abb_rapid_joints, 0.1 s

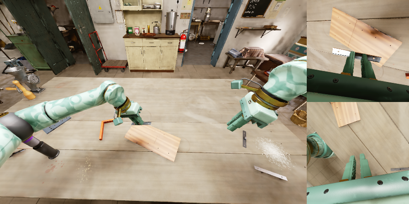R joints 88 74 -69 125 -113 109 -45, 390 -281 1016, 0 24 -97, 89 -45 -12, 12. L joints 76 39 -75 106 -122 87 23, 474 82 909, 1 -41 -91, 25 88 -40, 17. Torso joints 295. Base. Camera 166 2 1336, 73 2 -68, 3 -100 0
T_ROB_R: MoveAbsJ [88.1,73.5,-68.6,125.0,-112.6,109.3,-45.4], vmax, fine, tool0;
T_ROB_R: g_MoveTo 11.7;
T_ROB_L: MoveAbsJ [76.1,38.7,-74.6,105.8,-121.9,87.0,23.3], vmax, fine, tool0;
T_ROB_L: g_MoveTo 16.7;
Set_torso [295.3];
Set_base [0.0,0.0,0.0];

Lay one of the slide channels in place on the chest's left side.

T_ROB_R: MoveAbsJ [92.4,77.2,-72.0,122.8,-118.9,117.4,-67.4], vmax, fine, tool0;
T_ROB_L: MoveAbsJ [76.4,36.4,-76.0,102.2,-127.1,92.2,40.0], vmax, fine, tool0;
T_ROB_L: g_MoveTo 0.0;
Set_base [0.2,-0.1,0.0];
